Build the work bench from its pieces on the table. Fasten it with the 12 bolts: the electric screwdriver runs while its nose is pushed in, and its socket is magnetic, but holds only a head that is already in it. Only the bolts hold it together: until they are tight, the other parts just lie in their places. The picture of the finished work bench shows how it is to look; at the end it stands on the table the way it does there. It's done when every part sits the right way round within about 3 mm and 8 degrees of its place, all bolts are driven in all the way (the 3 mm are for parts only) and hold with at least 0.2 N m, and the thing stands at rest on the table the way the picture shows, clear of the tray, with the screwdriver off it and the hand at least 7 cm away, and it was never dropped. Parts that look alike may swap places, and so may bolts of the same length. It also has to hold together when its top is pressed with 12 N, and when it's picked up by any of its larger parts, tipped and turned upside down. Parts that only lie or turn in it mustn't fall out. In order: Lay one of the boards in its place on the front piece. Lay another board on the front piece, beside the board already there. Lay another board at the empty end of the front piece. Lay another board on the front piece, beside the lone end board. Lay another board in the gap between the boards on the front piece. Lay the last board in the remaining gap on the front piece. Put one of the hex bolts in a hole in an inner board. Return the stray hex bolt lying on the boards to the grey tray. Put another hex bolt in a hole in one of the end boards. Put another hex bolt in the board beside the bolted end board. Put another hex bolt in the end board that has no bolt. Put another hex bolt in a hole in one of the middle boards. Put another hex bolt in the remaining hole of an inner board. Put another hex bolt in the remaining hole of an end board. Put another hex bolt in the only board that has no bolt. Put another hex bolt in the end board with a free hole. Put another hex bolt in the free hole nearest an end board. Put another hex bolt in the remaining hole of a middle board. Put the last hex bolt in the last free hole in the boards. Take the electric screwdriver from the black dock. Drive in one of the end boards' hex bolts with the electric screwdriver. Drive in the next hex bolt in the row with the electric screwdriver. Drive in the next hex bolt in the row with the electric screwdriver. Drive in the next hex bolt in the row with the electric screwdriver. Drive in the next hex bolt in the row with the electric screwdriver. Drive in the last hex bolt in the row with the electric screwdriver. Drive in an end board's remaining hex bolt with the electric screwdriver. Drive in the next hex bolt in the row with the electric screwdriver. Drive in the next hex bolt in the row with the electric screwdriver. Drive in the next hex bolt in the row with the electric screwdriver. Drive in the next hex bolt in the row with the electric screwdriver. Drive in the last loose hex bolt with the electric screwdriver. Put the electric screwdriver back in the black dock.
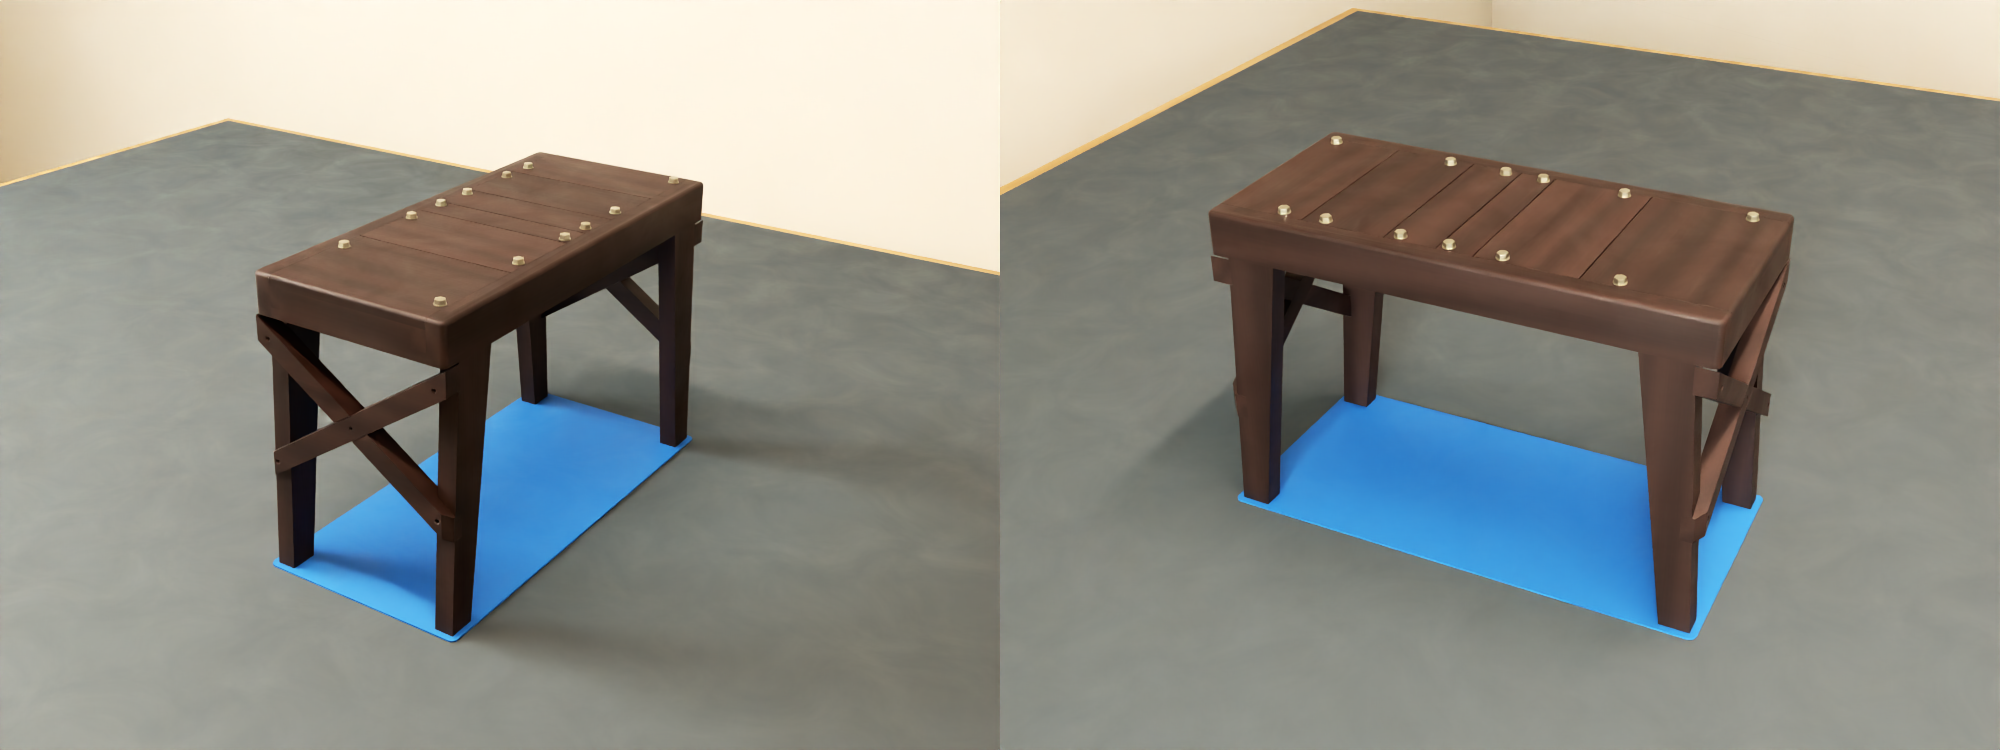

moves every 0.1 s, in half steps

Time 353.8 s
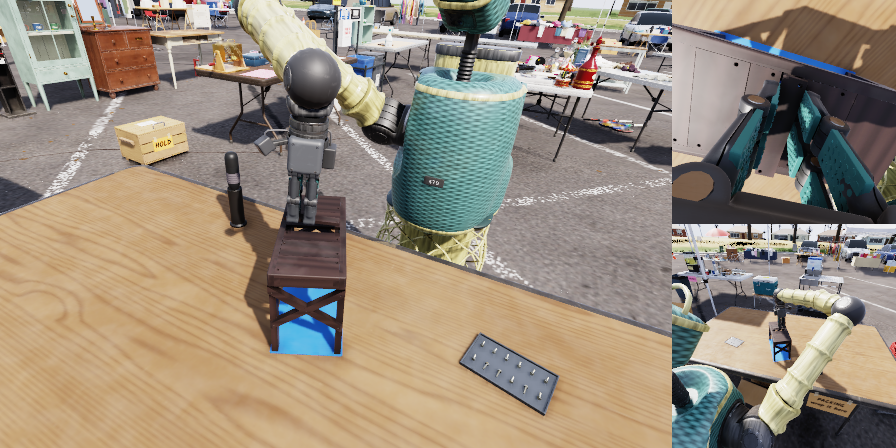C531 R490580397493600500501500600019e454503508

R500514500500498500500
hold
hold
hold
hold
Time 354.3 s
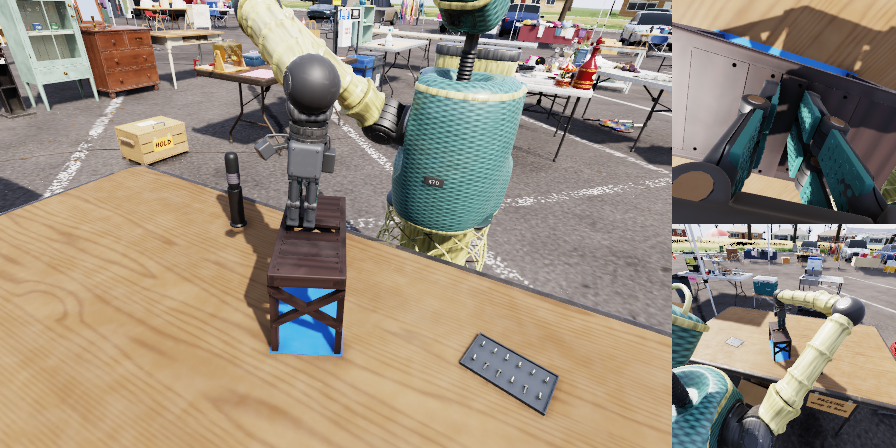C531 R490582397493600500501500600019e454504508

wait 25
R501502498500498500500
R503506500499498502500
R502508501
R500510503499500502500
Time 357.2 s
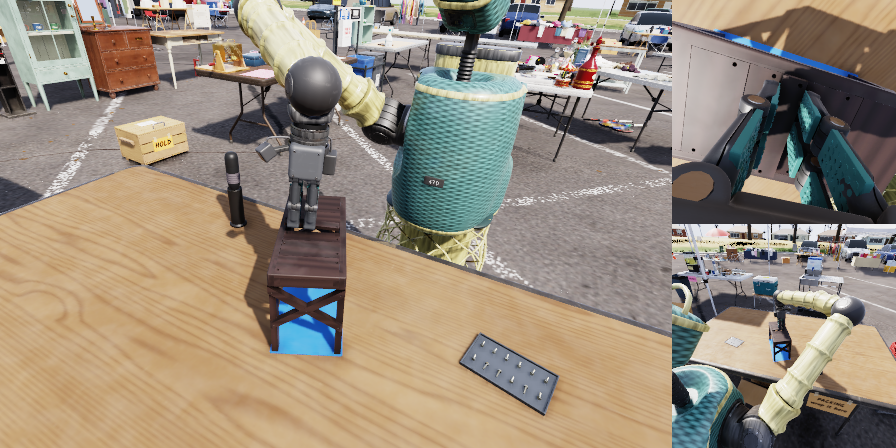C531 R490583396492600500501501600019e454504508

R500510500
R500510500e496508499
hold
hold
